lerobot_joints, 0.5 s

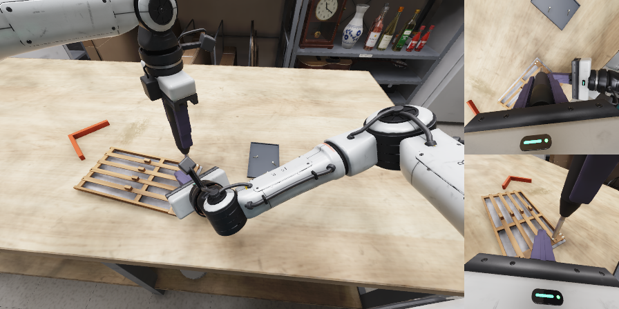R joints 76 17 -111 111 6 -66 -84, 502 74 40, 75 40 -53, 47 -88 0, 0. L joints 105 13 -101 73 106 -87 -4, 521 45 166, 0 0 -100, -88 -47 0, 36. Torso joints 292. Base. Camera 148 -13 499, 66 -11 -74, -16 -99 0
{"right_j1.pos": 75.8, "right_j2.pos": 16.5, "right_j3.pos": -110.8, "right_j4.pos": 110.8, "right_j5.pos": 5.7, "right_j6.pos": -66.1, "right_j7.pos": -83.9, "right_grip.pos": 0, "left_j1.pos": 105.2, "left_j2.pos": 12.8, "left_j3.pos": -101.0, "left_j4.pos": 73.0, "left_j5.pos": 106.5, "left_j6.pos": -87.3, "left_j7.pos": -3.7, "left_grip.pos": 28, "t1.pos": 292.0, "forward.pos": 0.0, "left.pos": 0.0, "turn_left.pos": 0.0}

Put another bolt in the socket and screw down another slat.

{"right_j1.pos": 77.6, "right_j2.pos": 19.9, "right_j3.pos": -105.2, "right_j4.pos": 114.0, "right_j5.pos": 15.1, "right_j6.pos": -70.3, "right_j7.pos": -80.9, "right_grip.pos": 0, "left_j1.pos": 111.7, "left_j2.pos": 12.4, "left_j3.pos": -97.9, "left_j4.pos": 70.4, "left_j5.pos": 110.9, "left_j6.pos": -94.4, "left_j7.pos": -4.8, "left_grip.pos": 21, "t1.pos": 292.5, "forward.pos": 0.0, "left.pos": 0.0, "turn_left.pos": 0.0}
